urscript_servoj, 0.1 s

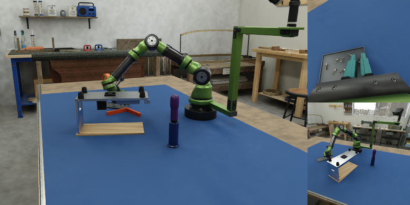R joints 36 54 23 88 -95 100 -63, 344 -290 31, -51 -57 -64, -75 66 0, 14. Camera 768 1223 473, -36 -89 -27, -93 38 1
servoj([0.6249, 0.9445, 0.4039, 1.5311, -1.6508, 1.7506, -1.1029])
rq_move(216)

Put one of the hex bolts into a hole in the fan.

servoj([0.6251, 0.9556, 0.4010, 1.5292, -1.6529, 1.7419, -1.0932])
